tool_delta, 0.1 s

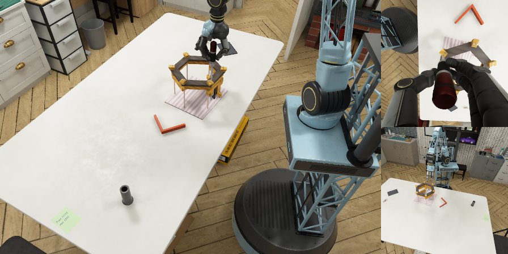R 108 801 1205, -3 100 0, -91 -3 40, 15, tips 0 -23 174, 30 11 176, 0 15 177, -30 95 176. Base. Camera 1154, 0 73 68, 100 0 0

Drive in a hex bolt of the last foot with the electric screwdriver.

R499499503500500500485t500519492i500488495m500480492r500500500 B500500500
